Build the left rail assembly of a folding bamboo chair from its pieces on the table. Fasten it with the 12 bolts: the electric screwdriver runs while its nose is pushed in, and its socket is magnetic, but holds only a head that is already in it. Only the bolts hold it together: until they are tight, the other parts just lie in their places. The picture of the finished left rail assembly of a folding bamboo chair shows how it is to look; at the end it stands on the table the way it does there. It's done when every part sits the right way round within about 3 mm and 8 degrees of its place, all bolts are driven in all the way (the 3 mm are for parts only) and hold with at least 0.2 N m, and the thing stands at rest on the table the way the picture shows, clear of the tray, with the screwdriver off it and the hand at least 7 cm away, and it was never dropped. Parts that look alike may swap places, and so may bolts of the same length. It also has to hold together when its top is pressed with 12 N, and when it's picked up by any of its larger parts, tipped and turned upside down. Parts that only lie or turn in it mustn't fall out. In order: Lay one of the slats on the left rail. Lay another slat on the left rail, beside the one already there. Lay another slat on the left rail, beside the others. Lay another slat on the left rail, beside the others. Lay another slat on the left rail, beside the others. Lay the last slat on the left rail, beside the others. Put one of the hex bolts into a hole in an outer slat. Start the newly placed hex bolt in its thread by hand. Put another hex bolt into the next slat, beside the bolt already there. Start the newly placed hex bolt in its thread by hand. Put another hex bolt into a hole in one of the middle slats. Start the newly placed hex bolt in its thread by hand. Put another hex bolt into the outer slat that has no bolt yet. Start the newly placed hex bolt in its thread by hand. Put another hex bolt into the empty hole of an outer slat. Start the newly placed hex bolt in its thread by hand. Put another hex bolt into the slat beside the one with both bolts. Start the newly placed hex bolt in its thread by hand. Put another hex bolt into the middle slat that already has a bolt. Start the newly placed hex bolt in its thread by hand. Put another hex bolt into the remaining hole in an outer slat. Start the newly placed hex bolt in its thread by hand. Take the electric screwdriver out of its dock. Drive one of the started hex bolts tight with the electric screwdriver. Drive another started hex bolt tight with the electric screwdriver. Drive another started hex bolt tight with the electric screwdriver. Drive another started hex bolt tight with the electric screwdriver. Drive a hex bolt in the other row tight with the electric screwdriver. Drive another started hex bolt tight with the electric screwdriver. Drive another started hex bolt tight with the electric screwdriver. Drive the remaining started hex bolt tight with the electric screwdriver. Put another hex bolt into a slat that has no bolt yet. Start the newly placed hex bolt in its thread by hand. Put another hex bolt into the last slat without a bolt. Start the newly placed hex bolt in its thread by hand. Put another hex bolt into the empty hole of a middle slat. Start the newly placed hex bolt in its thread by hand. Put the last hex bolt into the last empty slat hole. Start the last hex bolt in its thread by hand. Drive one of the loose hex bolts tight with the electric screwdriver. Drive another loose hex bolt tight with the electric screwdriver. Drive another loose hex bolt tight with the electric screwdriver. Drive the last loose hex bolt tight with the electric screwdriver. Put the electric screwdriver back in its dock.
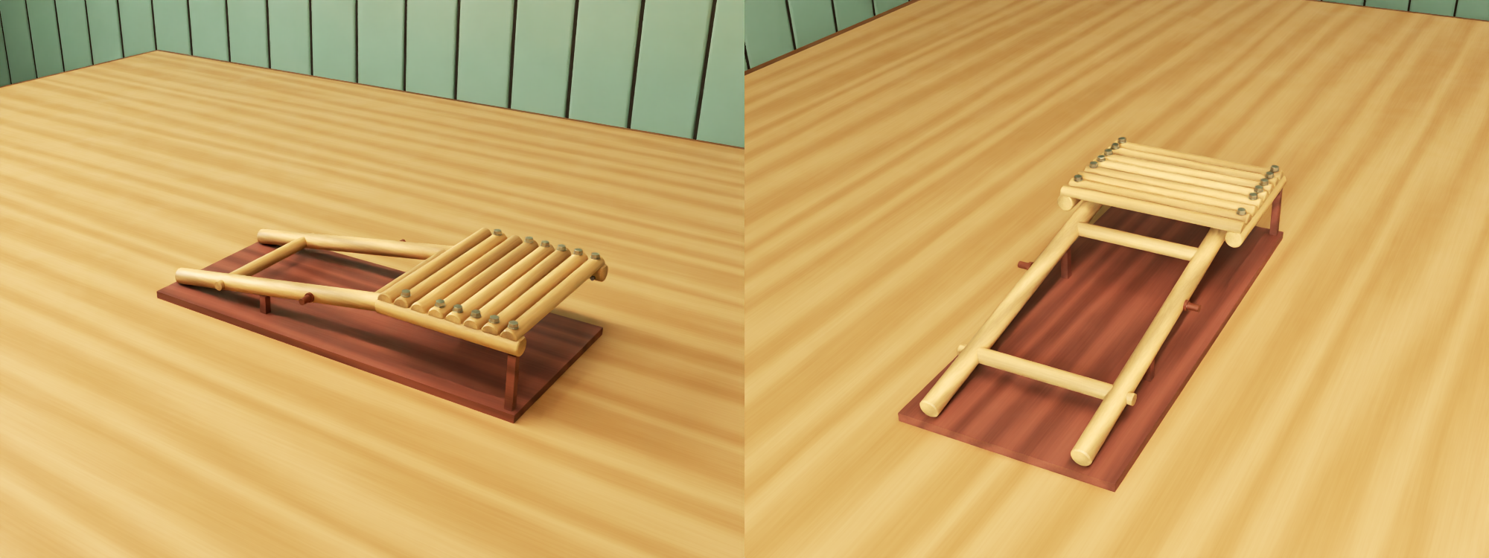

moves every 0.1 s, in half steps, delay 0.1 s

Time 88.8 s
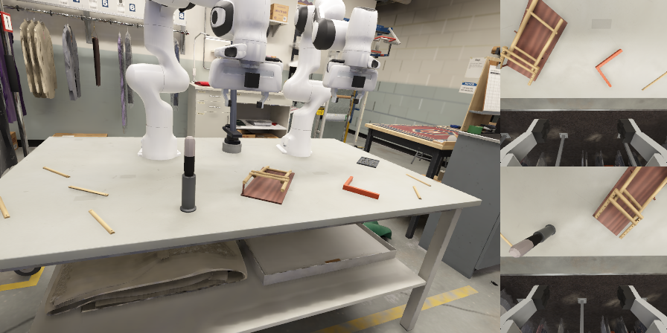C519 R499524442500600500594500535080e422438527 L587518493500600500594500535080e574435609

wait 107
R500500500500500500460
R494502495500498500460 L504504498
R487504491500498500460 L508510497
R472510479500496500460 L515522492
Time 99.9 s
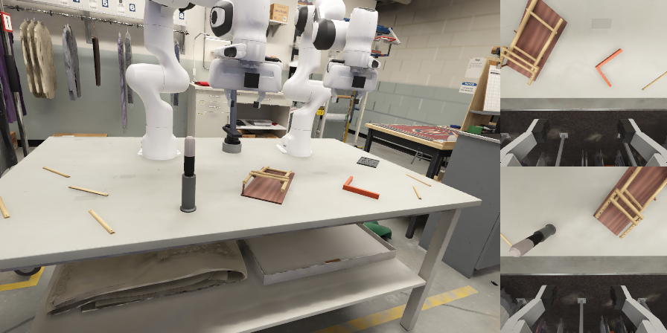C519 R498524441500600500594500535056e422438527 L587518493500600500594500535080e574435609

R461514468500492500474 L519532488
R440518455500488500500 L528548483
R427518450500486500500 L538560480
R413512444500484500500 L547574477
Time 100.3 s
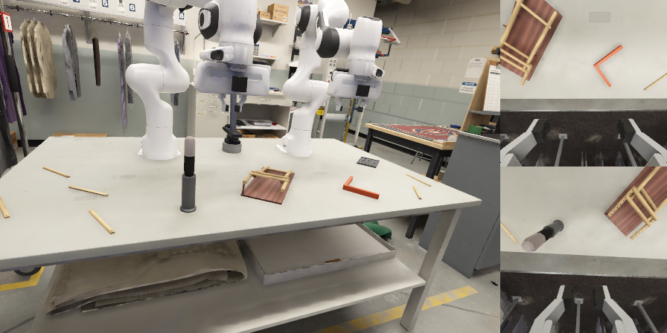C519 R488527434500600501591500542022e421438526 L592526490500600501594500535080e575435604

R410508442500484500500 L549578475
R408502440500484500500 L547580471
R408500438500484500500 L550580467
R408500438500484500500 L550578469
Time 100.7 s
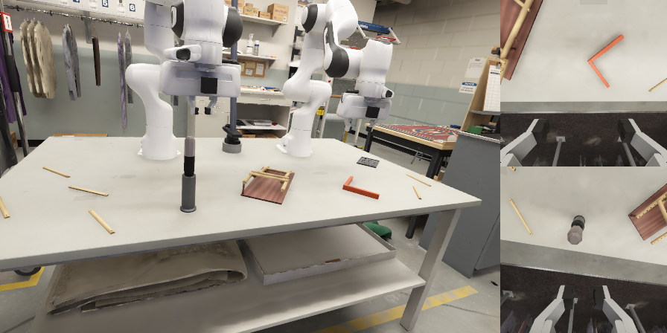C519 R470528421501600501585499553022e419439523 L602542485499600501594500535080e579437591

R410506440500484500500 L545572473
R417518447500484502500 L537560476
R429534450498486502500 L530550479
R438554457498488500500 L522536484
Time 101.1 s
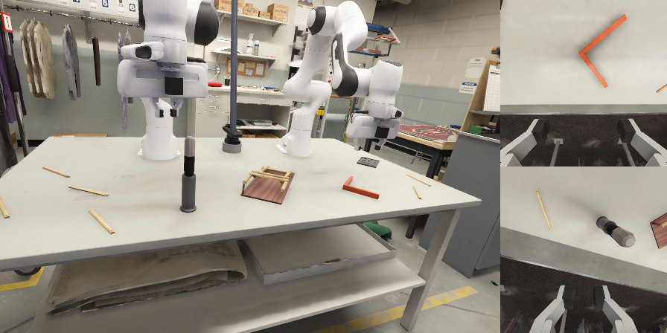C519 R452531409500600501578499563022e417440517 L611556480499600501594500535080e584441577

R446572462500490500500 L513524489
R451586467500492500500 L507512495
R457598467498494500500
R455602471498494500500
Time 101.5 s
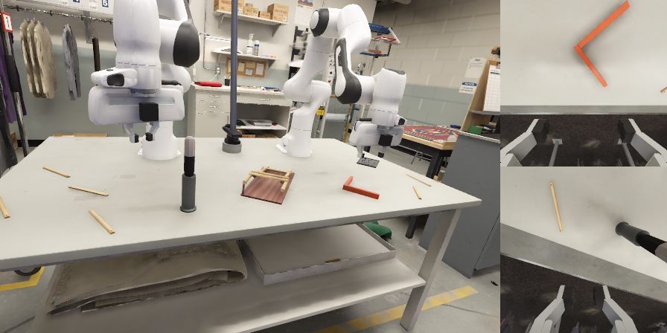C519 R441546401501600501573499569022e418444508 L614561478499600501594500535080e586444572

R455600473500492500500
R456596475498492500500
R462596476498494500500
R468594478498494502500
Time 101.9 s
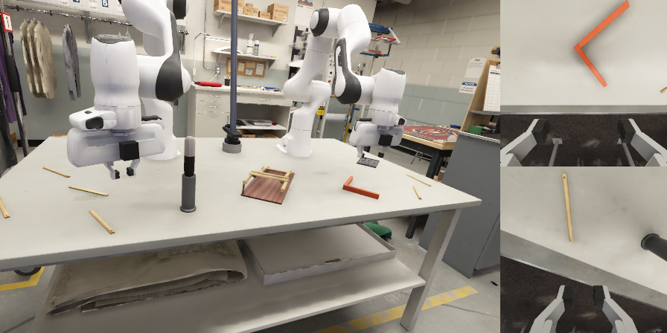C519 R432567395501600501569499573022e419452495 L614561478500600500594500535080e586444572

R474588479
R484576484498496500500
R489560491
R496538496
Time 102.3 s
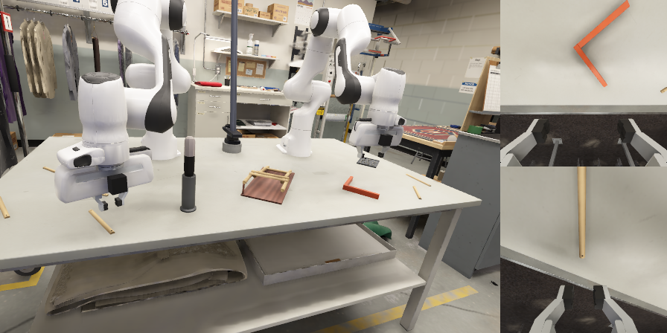C519 R427584391500600501566500575022e419462485 L614561478500600500594500535080e586444572

R498522500
R502510500500500500500
hold
hold
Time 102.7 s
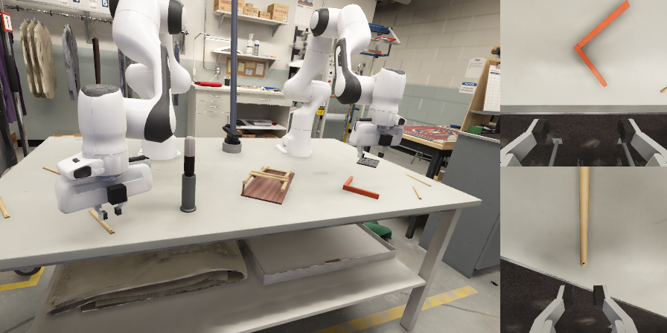C519 R427588391500600501566500575022e419465482 L614561478500600500594500535080e586444572

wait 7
R500502500500500500496
R500508498
R502516498
R504526498
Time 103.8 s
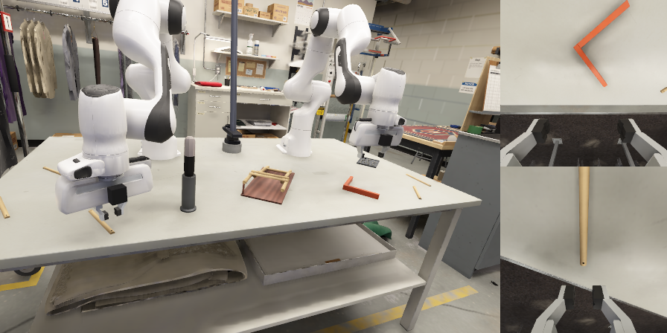C519 R427589391500600500566500575018e420465482 L614561478500600500594500535080e586444572

R506534497500502500500
R504536496
R502532496
R500524496
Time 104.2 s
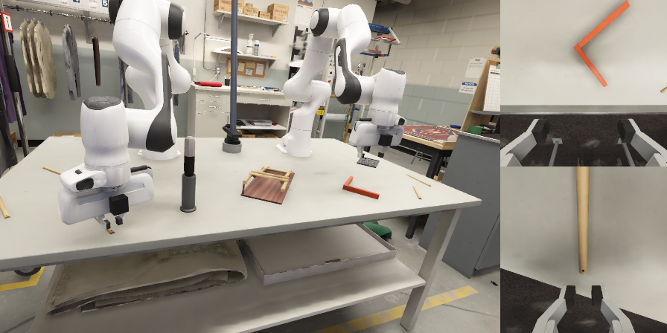C519 R428595390500600501567500575018e420469479 L614561478500600500594500535080e586444572

R500518498
R500510500
hold
hold
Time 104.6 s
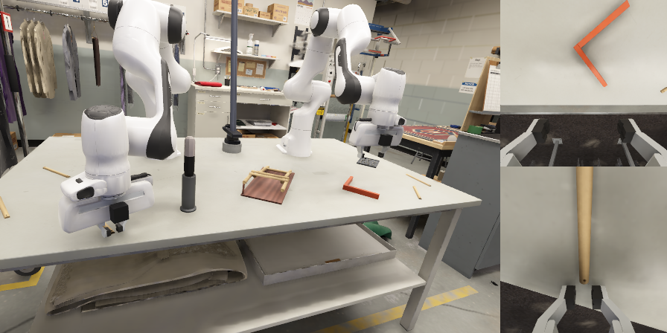C519 R428599389500600500567500575018e421472477 L614561478500600500594500535080e586444572

R500500500
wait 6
R500502500
R500502502
R500504502
hold
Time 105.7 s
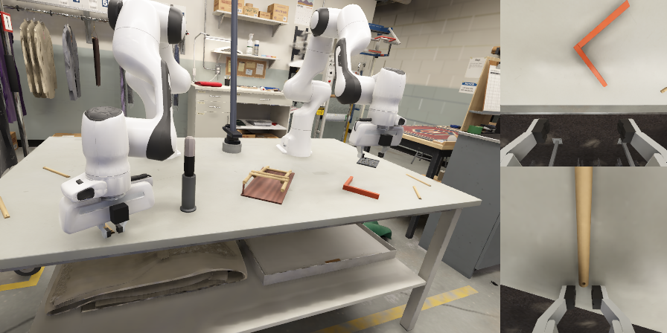C519 R428600390500600500567500575018e421472477 L614561478500600500594500535080e586444572

R498502500
hold
hold
hold
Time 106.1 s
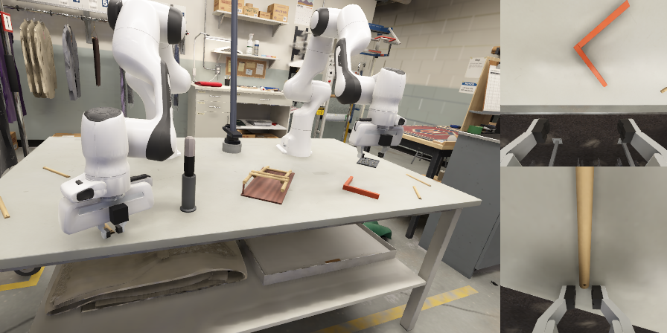C519 R428600390500600500567500575018e420472477 L614561478500600500594500535080e586444572

hold
hold
hold
R500502500
R500502502
R500504502
R500502500
hold
hold
R500504500
hold
R500500500
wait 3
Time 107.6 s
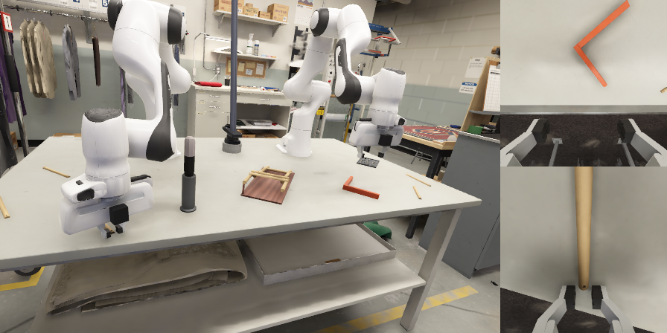C519 R427600390500600500567500575018e421473477 L614561478500600500594500535080e586444572

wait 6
R502498500
R502500500
hold
hold
R500502500
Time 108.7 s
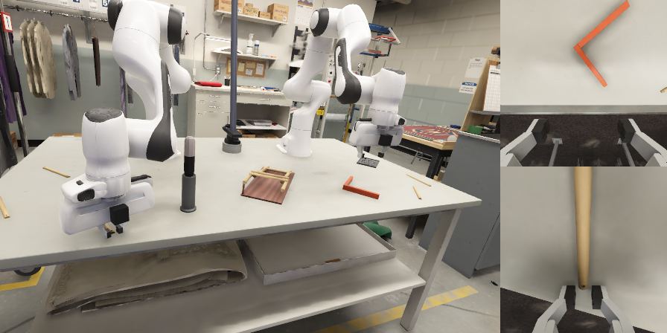C519 R428600390500600500567500575018e421473477 L614561478500600500594500535080e586444572

hold
R500504500
hold
R500500500
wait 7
R500500500500500500495
hold
R502500500500500500495
R502500500500500500495
R500500500500500500496
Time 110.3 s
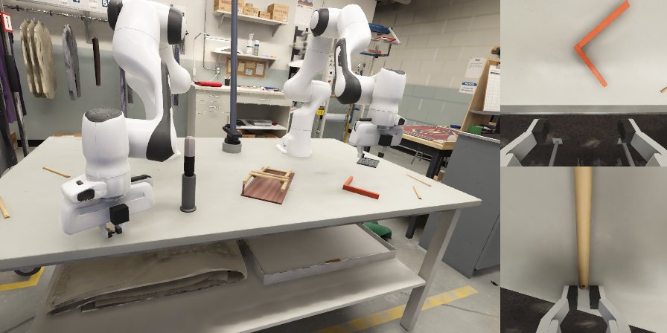C519 R428600390500600500567500575013e421473477 L614561478500600500594500535080e586444572

R500500500500500500497
hold
R500500500500500500497
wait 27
R500498500
R500494498
R502486498
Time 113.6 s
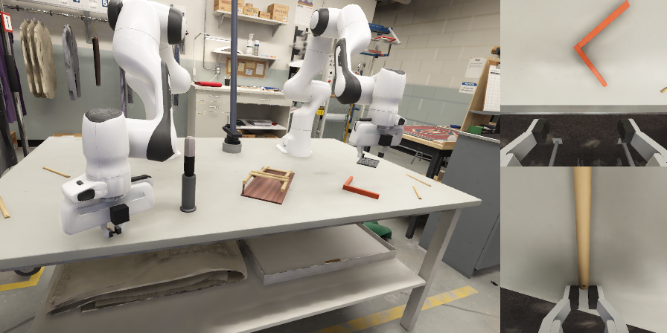C519 R428600390500600500567500575010e421473477 L614561478500600500594500535080e586444572

R504476500
R508462503
R510446505
R515428510500498500500
